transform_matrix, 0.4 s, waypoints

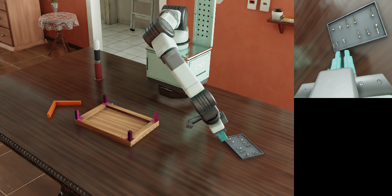R 281 433 41, -52 14 -85, 58 78 -22, 10. Camera 1365 983 815, -67 -58 -46, -65 76 0
matrix: -0.628 0.583 -0.515 0.281 0.609 0.781 0.141 0.433 0.484 -0.225 -0.845 0.041; gripper: 0.010

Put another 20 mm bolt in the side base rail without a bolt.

matrix: -0.636 0.515 -0.574 0.270 0.393 0.857 0.333 0.493 0.664 -0.013 -0.748 0.051
